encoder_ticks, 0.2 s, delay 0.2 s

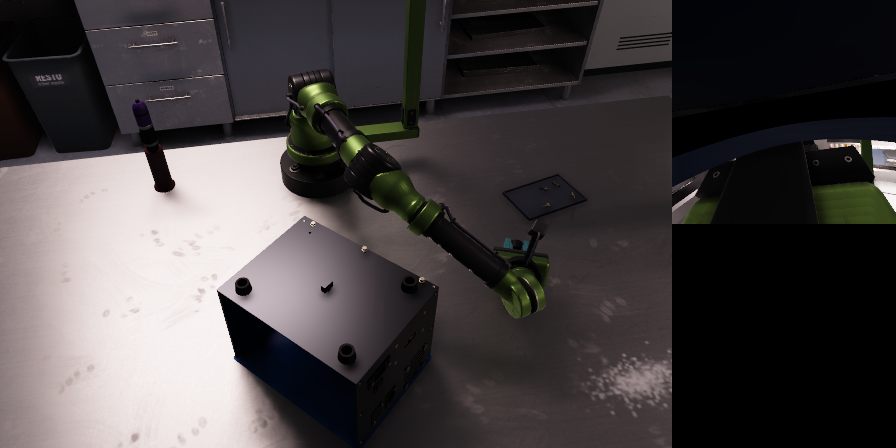R joints -9 83 48 52 -34 114 21, 317 351 779, -84 34 -42, -38 -93 0, 23. Camera 1039 -63 1587, -72 7 -69, 13 99 -4
1941,2994,2599,2640,1666,3344,2290,23

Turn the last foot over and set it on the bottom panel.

1942,2989,2600,2643,1667,3344,2292,0
